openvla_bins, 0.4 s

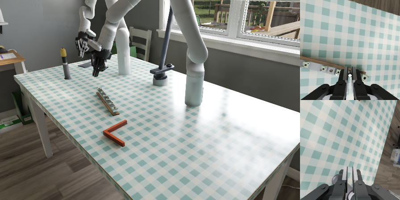R -475 -318 1561, -9 98 -16, -36 -18 -91, 8. L -285 -147 1193, -38 82 43, -69 -56 46, 6. Camera 1339, -1 -90 -44

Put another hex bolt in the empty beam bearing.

137 98 187 154 102 128 27 168 173 116 101 201 133 0
